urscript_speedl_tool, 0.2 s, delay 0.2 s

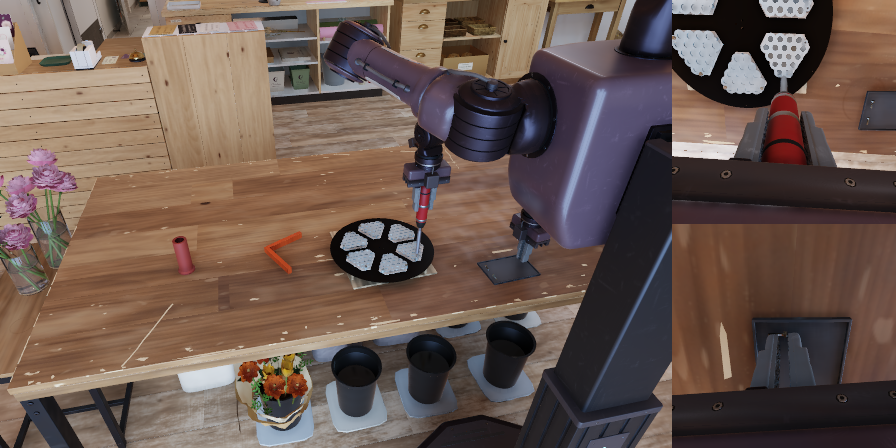R 537 858 1050, 0 100 0, 35 0 -94, 8. L 224 668 1034, 0 100 0, 98 0 20, 29. Base. Camera 1644, -1 58 82, 100 1 0

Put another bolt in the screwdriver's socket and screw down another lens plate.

speedl(in_tool([0.001, -0.001, 0.009, 0.00, 0.00, 0.00]), a=5) # right
rq_move(234) # right
speedl(in_tool([-0.001, 0.000, 0.002, 0.00, 0.00, 0.00]), a=5) # left
rq_move(254) # left
set_base([0.000, 0.000, 0.00])
